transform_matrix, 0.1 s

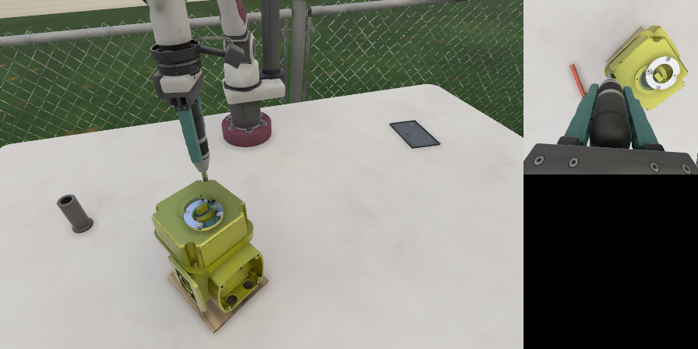R 430 -149 263, 6 2 -100, 96 -29 5, 35. Camera 866 -125 561, -74 15 -65, 22 97 -4
matrix: 0.287 0.956 0.057 0.430 0.957 -0.288 0.016 -0.149 0.031 0.050 -0.998 0.263; gripper: 0.035

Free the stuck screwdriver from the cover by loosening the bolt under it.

matrix: 0.297 0.951 0.084 0.431 0.955 -0.298 -0.005 -0.151 0.020 0.082 -0.996 0.262; gripper: 0.026
